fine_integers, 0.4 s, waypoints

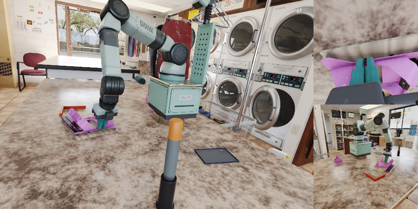R 403 91 35, 13 -40 -91, 95 31 0, 6. Camera 500 835 371, -42 -86 -28, -91 41 10
40343,9123,3548,16275,22391,-3641,584

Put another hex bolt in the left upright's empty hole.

40343,9125,3539,16281,22406,-3643,2084
